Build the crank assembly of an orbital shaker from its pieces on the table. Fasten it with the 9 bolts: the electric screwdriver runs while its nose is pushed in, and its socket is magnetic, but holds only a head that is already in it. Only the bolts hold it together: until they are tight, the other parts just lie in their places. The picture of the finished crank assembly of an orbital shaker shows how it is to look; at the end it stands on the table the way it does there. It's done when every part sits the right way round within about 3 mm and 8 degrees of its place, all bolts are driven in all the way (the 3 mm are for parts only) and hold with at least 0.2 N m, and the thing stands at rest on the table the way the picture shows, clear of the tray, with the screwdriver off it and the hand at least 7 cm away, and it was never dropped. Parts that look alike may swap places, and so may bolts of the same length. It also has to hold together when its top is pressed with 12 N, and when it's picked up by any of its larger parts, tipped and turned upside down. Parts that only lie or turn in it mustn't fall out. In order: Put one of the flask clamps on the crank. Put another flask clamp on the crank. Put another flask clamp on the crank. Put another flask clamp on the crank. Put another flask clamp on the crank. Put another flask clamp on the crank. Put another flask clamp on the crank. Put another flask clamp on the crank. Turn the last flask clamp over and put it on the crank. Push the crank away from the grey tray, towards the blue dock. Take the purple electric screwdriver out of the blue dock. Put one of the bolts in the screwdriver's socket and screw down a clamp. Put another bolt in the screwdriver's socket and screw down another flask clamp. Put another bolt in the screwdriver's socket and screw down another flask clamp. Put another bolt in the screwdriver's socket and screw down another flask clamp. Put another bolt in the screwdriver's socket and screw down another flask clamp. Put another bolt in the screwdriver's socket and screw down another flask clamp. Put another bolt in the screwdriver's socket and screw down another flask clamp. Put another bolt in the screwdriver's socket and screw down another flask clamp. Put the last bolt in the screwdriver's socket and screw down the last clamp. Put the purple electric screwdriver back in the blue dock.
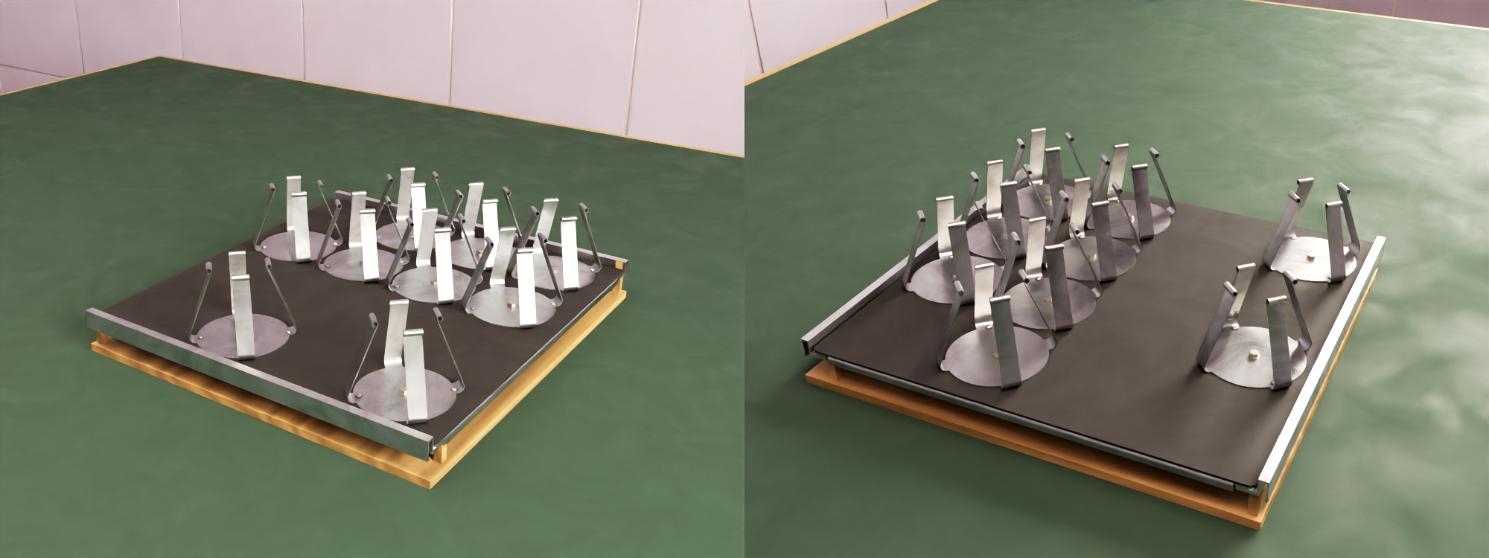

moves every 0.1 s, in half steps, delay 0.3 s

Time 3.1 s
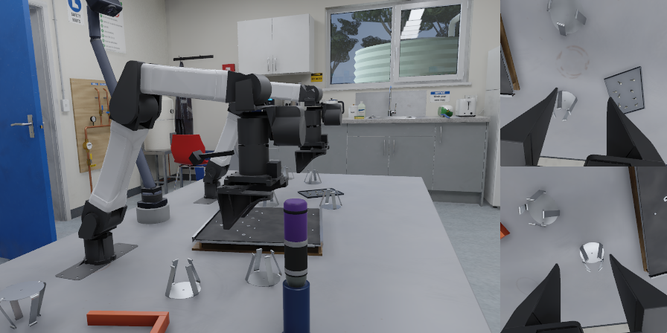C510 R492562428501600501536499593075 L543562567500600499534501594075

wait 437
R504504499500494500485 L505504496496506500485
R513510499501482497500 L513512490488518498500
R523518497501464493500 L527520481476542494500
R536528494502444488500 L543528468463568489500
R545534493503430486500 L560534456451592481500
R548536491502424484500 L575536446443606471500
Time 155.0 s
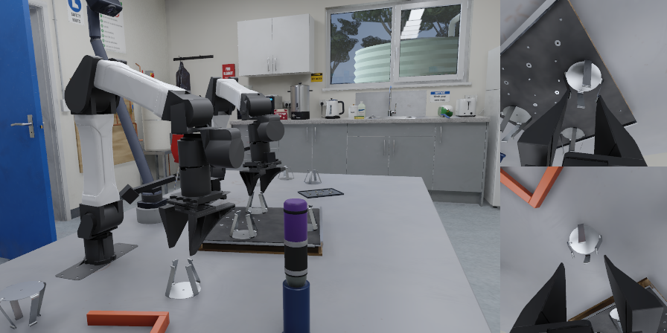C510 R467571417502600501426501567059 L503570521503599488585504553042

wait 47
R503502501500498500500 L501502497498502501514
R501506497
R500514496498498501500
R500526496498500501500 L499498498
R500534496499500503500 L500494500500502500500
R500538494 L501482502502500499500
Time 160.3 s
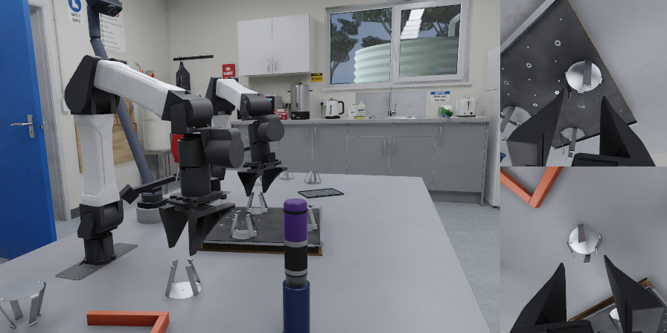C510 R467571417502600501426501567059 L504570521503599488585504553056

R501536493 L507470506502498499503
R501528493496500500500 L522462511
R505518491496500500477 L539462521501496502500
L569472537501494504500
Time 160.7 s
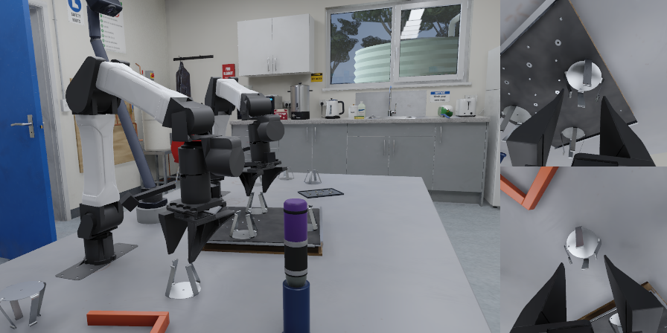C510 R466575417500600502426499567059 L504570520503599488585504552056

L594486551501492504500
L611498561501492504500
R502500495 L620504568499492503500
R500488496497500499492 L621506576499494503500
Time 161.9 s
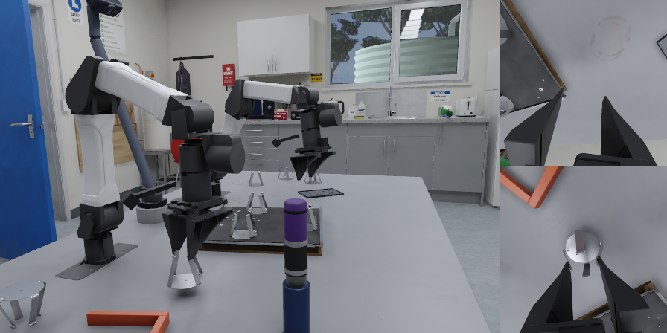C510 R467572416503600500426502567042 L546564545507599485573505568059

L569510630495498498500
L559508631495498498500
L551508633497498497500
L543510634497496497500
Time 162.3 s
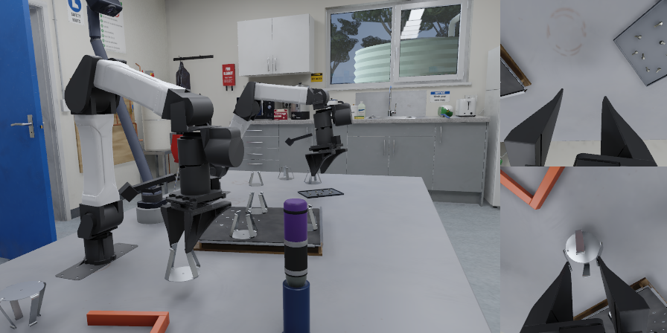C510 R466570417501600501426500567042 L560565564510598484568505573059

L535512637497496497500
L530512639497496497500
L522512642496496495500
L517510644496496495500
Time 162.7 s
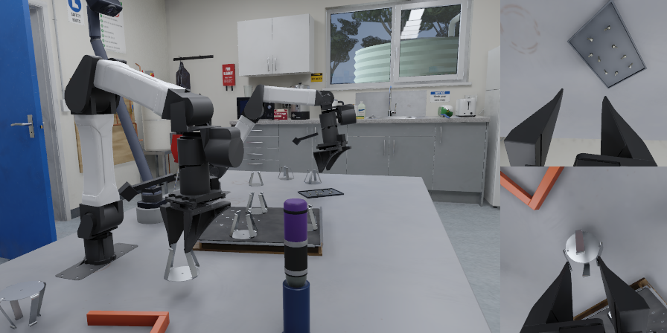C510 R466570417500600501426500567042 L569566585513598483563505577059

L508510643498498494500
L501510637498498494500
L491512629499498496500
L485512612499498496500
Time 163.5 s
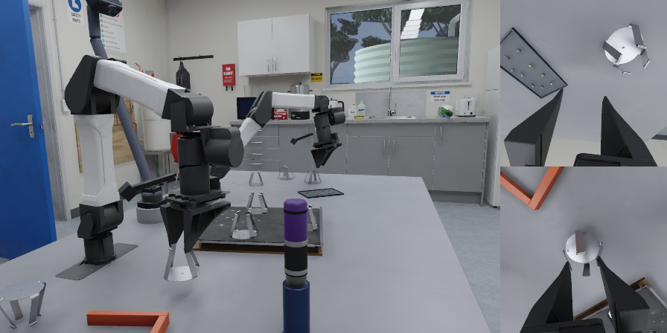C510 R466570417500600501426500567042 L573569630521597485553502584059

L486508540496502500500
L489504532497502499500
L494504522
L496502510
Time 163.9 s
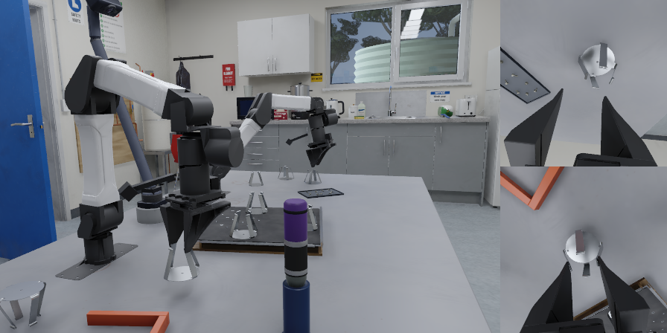C510 R466570417500600501426500567042 L571570641523596484552502585059

hold
hold
hold
hold
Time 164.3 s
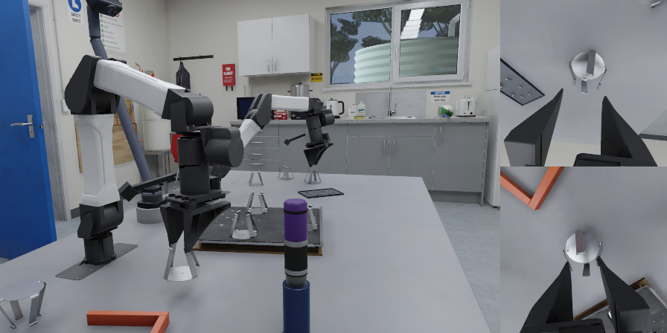C510 R466570417500600501426500567042 L569571646523596484552502586059

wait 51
R501496502498502501500
R508492514500504500500
R521486530500506500500
R539472555499508496500
R555462579500512494500
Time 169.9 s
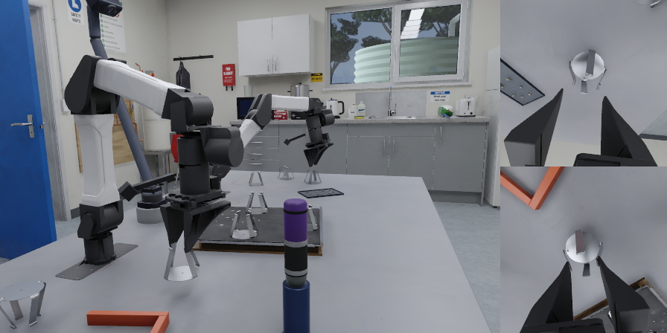C510 R466570417501600501426500567042 L569571646523596484552502585059

R560452601500516494500
R557450615502522495500
R548454630505524496500
R535458635507526497500
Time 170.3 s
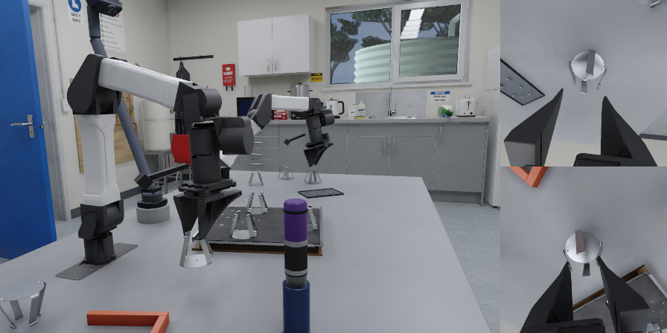C510 R474566425504600500425503567042 L569571646523596484552502585059

R520460641507526497500
R510462643510526498500
R499462643511526500500
R492462641511526500500
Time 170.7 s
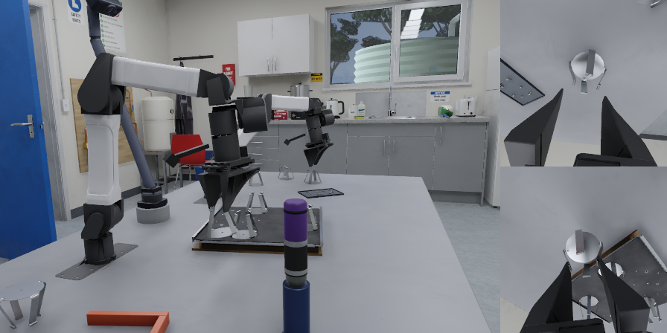C510 R484558444510600501429506570042 L569571646523596484552502585059

R482462643512526502500
R473462642512526502500
R466466634512526504500
R461476619511524506500
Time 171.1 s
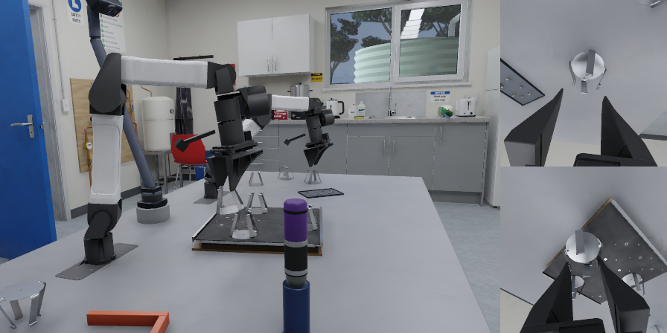C510 R486552466513599505433505574042 L569571646523596484552502585059

R466500593507522512500
R474526564504518516500
R481544533498514516500
R488556513495510515500
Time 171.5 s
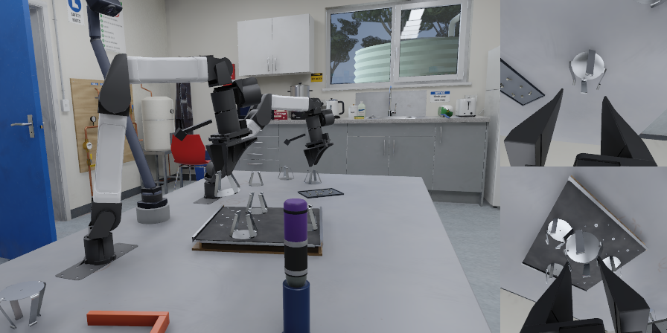C510 R483547486515598510438501578042 L569571646523596484552502585059

R497564508495506515500
R503568507496506512500
R506568510498504512500
R504562511497502510500
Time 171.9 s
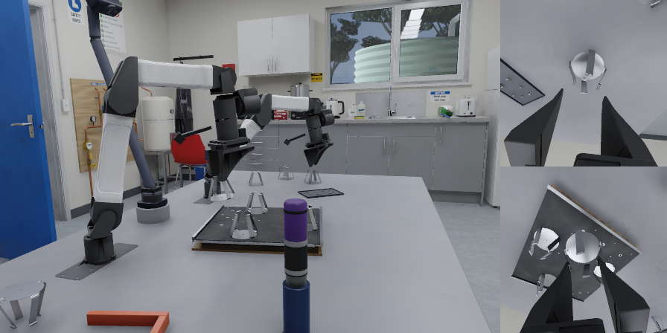C510 R479553491506600508442497582042 L569571646523596484552502585059

R506550510499502507500
R506536509500502504500
hold
hold
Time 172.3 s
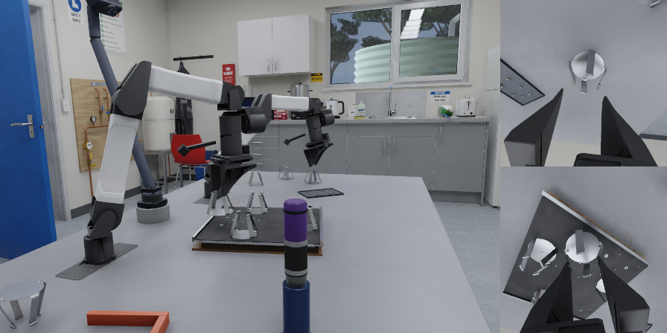C510 R479563492499600504443496582042 L569571646523596484552502585059

hold
hold
hold
hold
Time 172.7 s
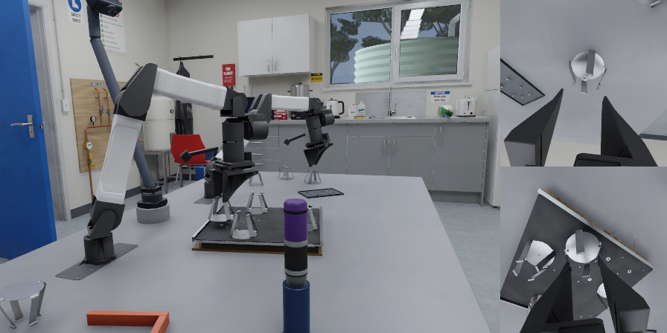C510 R480566492498600504444496583042 L569571646523596484552502585059

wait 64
R500508504
R500514504
R500520504
R500522504
R500520506
hold
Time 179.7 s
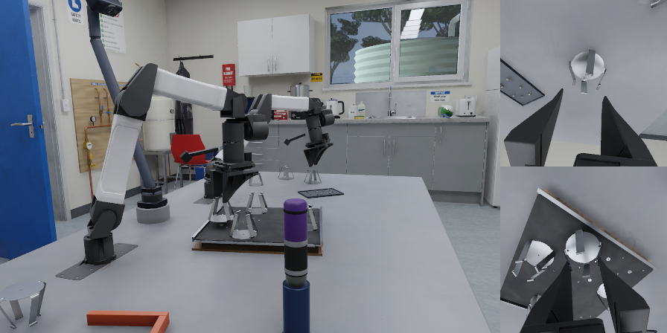C510 R479567492498600504444496583042 L569571646523596484552502585059

hold
hold
hold
hold
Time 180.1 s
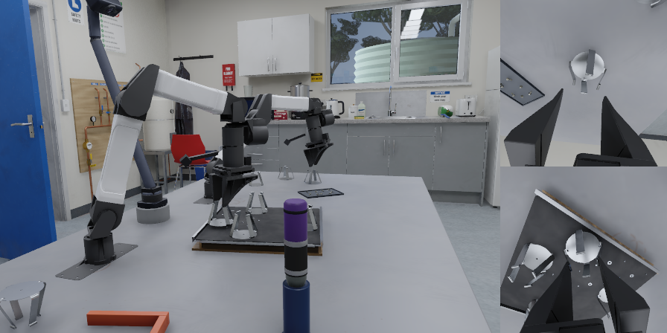C510 R479569492497600503444496583042 L569571646523596484552502585059

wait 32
R497504503
R497508503
R497512503
R499512503
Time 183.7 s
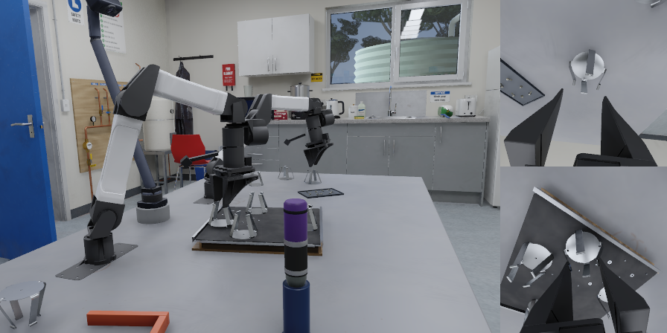C510 R479570492498600504444496583042 L569571646523596484552502585059

hold
hold
hold
hold
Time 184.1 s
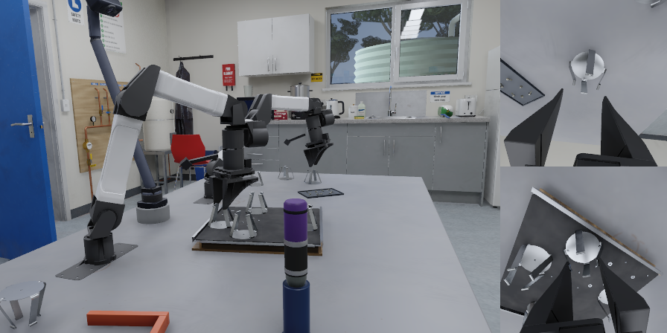C510 R479571492498600504444496583042 L569571646523596484552502585059

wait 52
R499504503501500502515 L499504498
R499504503501500502513 L501504502502500499500
R499502503 L501510504504500499500
R498498501 L502518506
R498490501 L506522509507498495500
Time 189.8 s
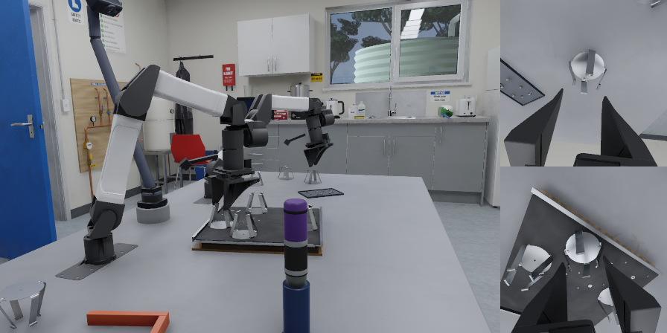C510 R479571492498600504444496583057 L569571646523596484552502585059

R499478496500500500500 L509524512
R500462496 L512522513
R500446496 L513514512508498493500
R503436490500502500504 L510508509506498493477
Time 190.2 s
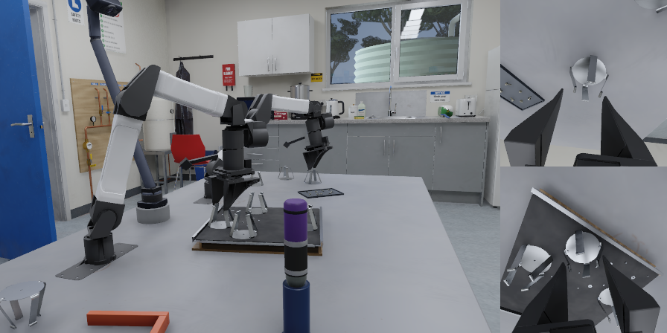C510 R479571492498600504444496583055 L568574646522596484552503585059

R508436477499506503500
R518446454500512504500 L507496506
R532464425500522504500 L501494504502498499500
R543484399501528504500 L499490503
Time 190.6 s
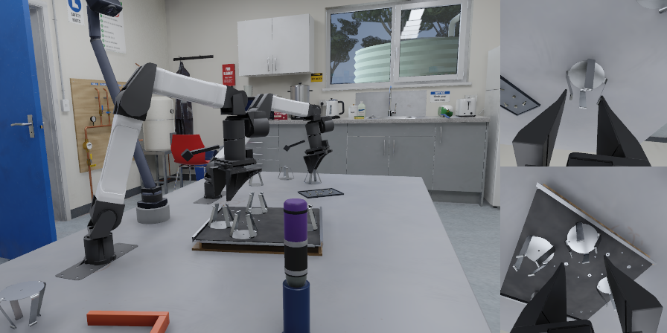C510 R482564492501600505445496583059 L569577647523596486552500585043

R550498383503532501500 L497488503501498502492
R553506373504532499500 L496482501500498504500
R550508368506532498500 L494468500
R546510363505532496500 L490466497
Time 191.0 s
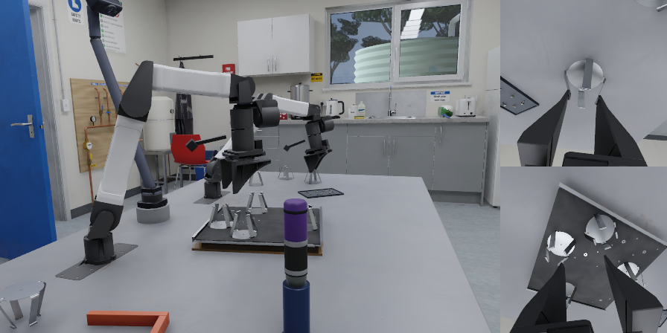C510 R488558481502600505456496590059 L569577647524596486552499586042

R540512363504532494500 L488468496
R533514362504530494500 L485478495
R523516364503530492500
R516516362503530492500
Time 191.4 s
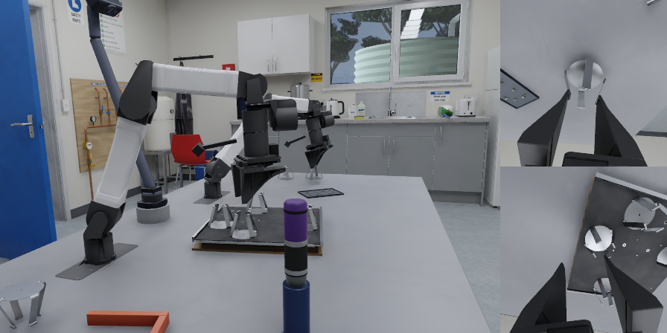C510 R495559459504600506476495597059 L570572648525596487552498586042

R508514359503530490500
R503512357503530490500 L493502499
R492514357501528491500
R481514361501528491500
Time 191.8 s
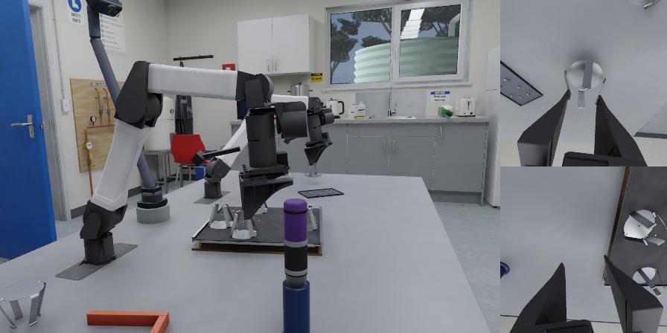C510 R497561437507600505494495600059 L569570647523596486552500586042

R470512366501528491500
R462510367499528492500
R453512368499528492500
R445512369499526492500
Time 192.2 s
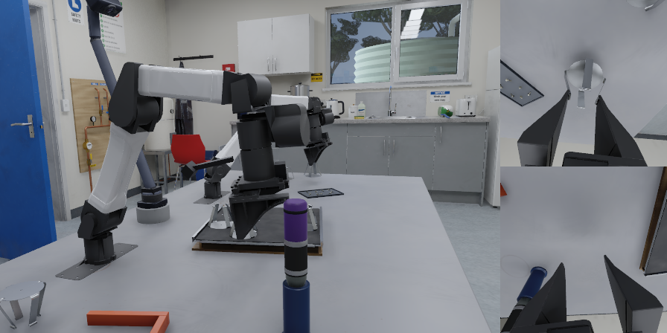C510 R495563415511599503513495599059 L569570647523596486552500586042

R436512373499526492500
R429510378497526493500
R422510385497526493500
R417512389495526493500
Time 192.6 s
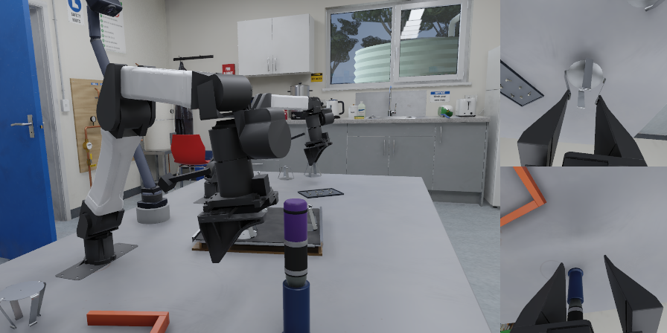C510 R487565394514599500530496595059 L569570647523596486552500586042

R413510391495526493500
R409510392495526493500
R401508399495526493500
R392508408495524493500
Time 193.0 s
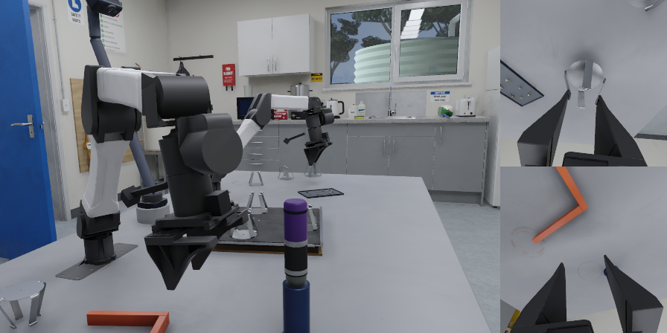C510 R473566376516599496545496589059 L569570647523596486552500586042

R381508414496524495500
R377508418494524496500
R379506424494524496500
R380506432494524496500
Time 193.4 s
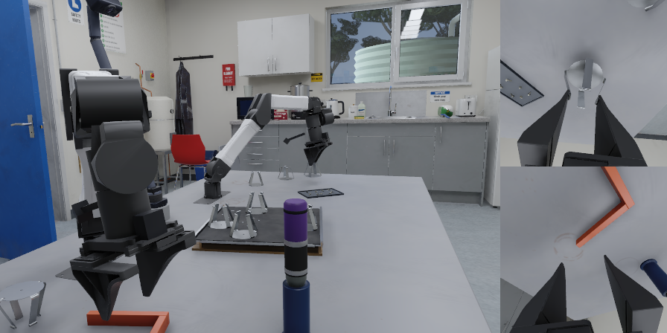C510 R457567361517598491559497581059 L569570647523596486552500586042

R384506443494522496500
R388508452494520496500
R397508464496518495500
R410508469494514496500
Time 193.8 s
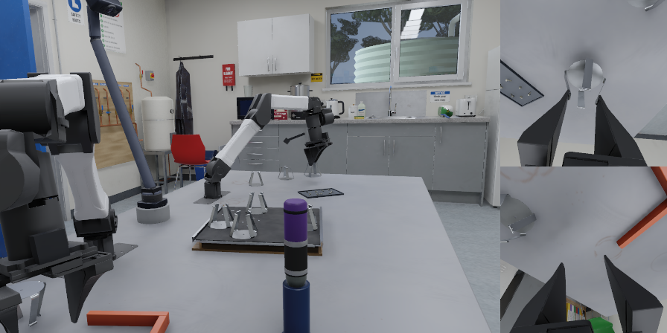C510 R437568350516598485571499571059 L569570647523596486552500586042

R426510471494510496500
R439512473494506496500
R449514475494506496500
R456512477495504498500
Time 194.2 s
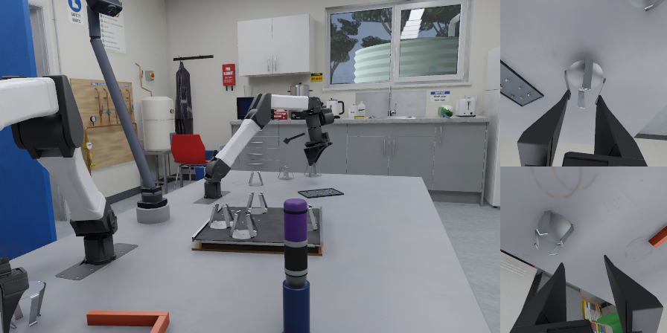C510 R420569345515597482578500562059 L569570647523596486552500586042

R465508482497504497500
R475504486
hold
R496502495
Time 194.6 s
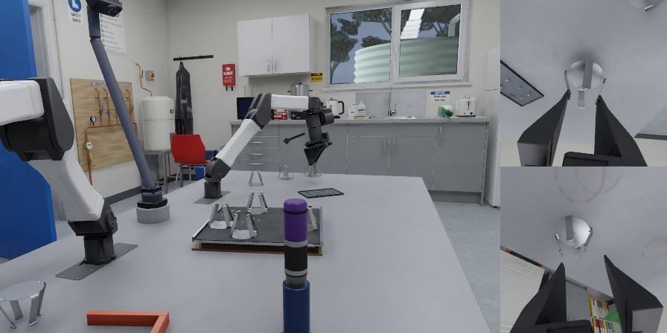C510 R411570342515597479581500558059 L569570647523596486552500586042

R501502497499498498500
hold
hold
hold
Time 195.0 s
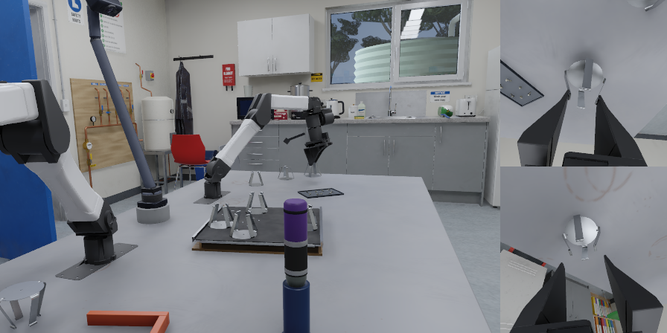C510 R409570340515596478582501557059 L569570647523596486552500586042

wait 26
R502502499
hold
hold
hold
hold
hold
hold
hold
hold
hold
hold
hold
hold
hold
hold
hold
hold
hold
L499500498
L504500488
L510498470503500501500
L518500437501504502500
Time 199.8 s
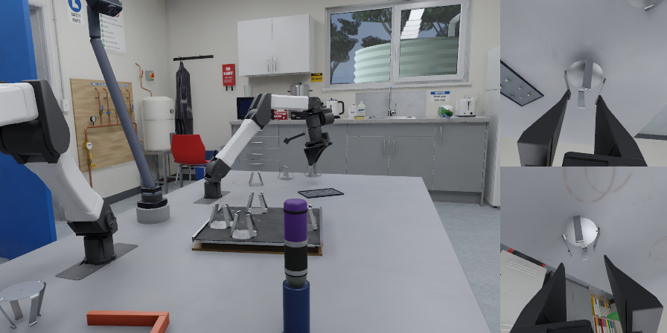C510 R409571341515597478582500557059 L569570647523596486552500586042

L526498403499508503500
L536490380500510500500
L538486368500510500500
L532484364500510500500
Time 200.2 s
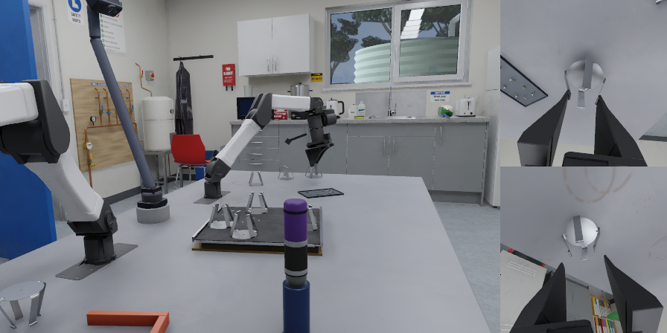C510 R409571341515597478582500557059 L570570641521597485554501584042

L527484364500508500500
L520484361500508500500
L512484359502506499500
L507484357502506499500
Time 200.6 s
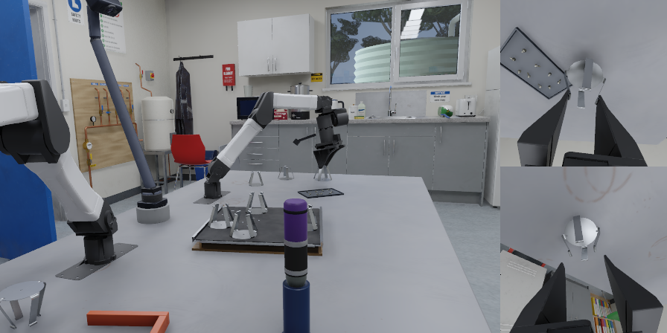C510 R409571341515597478582500557059 L576569621519597483561502579042

L503482357502506499500
L496484355500506500500
L488482352500506500500
L476490354501506502500
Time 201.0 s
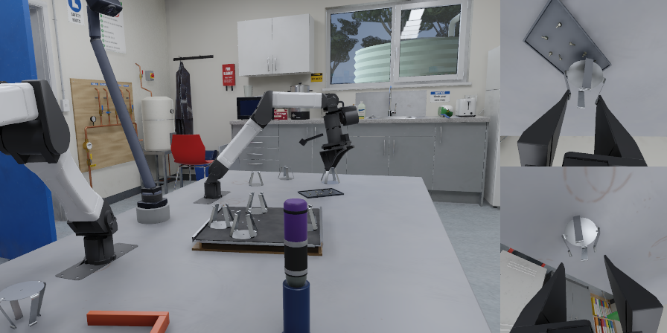C510 R409571341515597478582500557059 L578568598517597481567503574042

L467494358501506504500
L458496364501506504500
L453494368501506504500
L446492371501506502500
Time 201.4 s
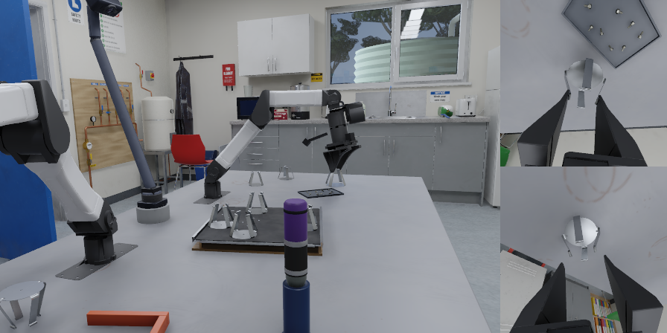C510 R409571341515597478582500557059 L576565575516596479573502568042

L439488374501508502500
L432488379501508502500
L428488380500508500500
L422488385500506500500
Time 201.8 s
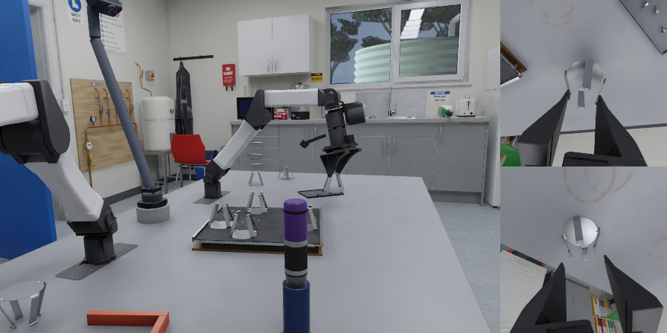C510 R409571341515597478582500557059 L569565553513597478578503563042

L416488387500506500500
L415486390499504496500
L420486396496504495500
L429494414496502495500
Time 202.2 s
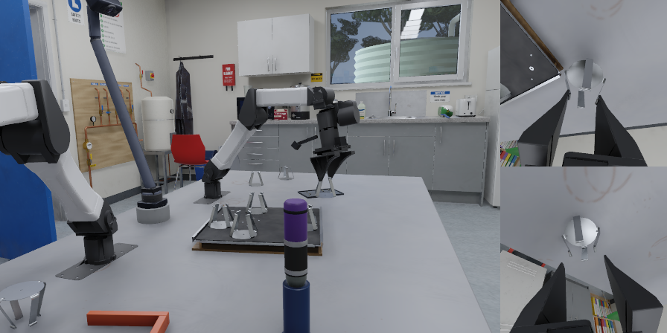C510 R409571341515597478582500557059 L557564534510597478583504556042

L445502432497500497500
L467510455499498496500
L485512474
hold
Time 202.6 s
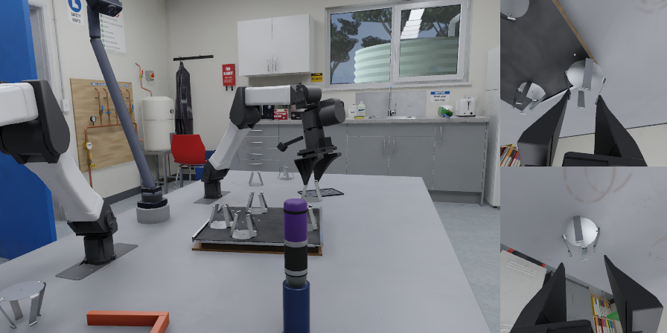C510 R409571341515597478582500557059 L544563519509597476586504551042

hold
L507496495
hold
hold
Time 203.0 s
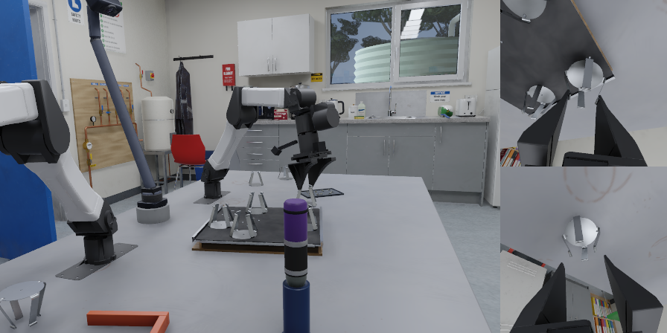C510 R409571341515597478582500557059 L540565515509597477586504551042

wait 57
L503500497
L504504494
L503510492
L505512491
L507516495
